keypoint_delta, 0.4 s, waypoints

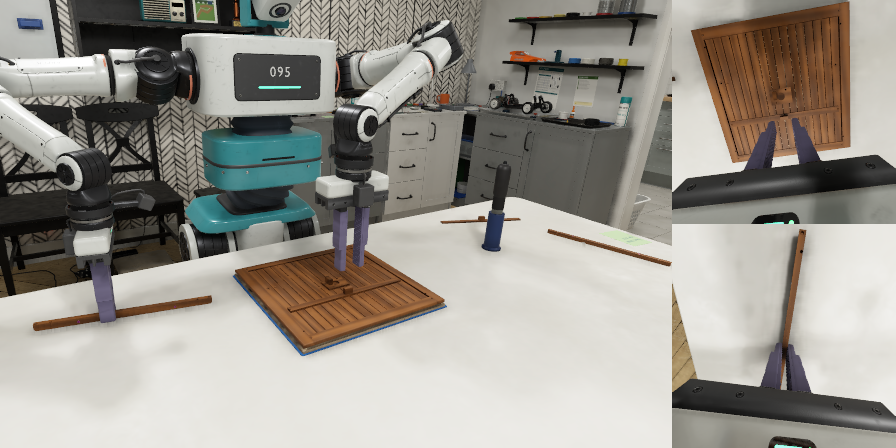R -389 445 707, 0 100 0, 37 0 -93, 9. L 38 370 792, 0 100 0, 85 0 52, 30. Base. Camera 457, 1 35 94, 100 -3 0

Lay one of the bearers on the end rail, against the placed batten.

R502479499506500496499500512 L523475527463506467452482471
